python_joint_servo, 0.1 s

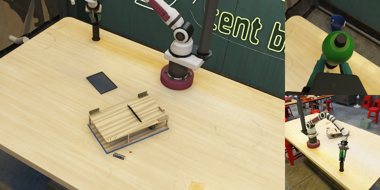R joints 84 49 75 -58 58 77, -64 -561 134, -49 -28 -82, -50 86 0, 30. Camera 1498 624 1301, -66 -36 -66, -52 85 5
arm.servo_j([1.459, 0.853, 1.306, -1.017, 1.013, 1.351])
arm.gripper.move(0.030)

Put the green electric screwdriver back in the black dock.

arm.servo_j([1.458, 0.862, 1.310, -1.023, 1.002, 1.367])
arm.gripper.move(0.000)
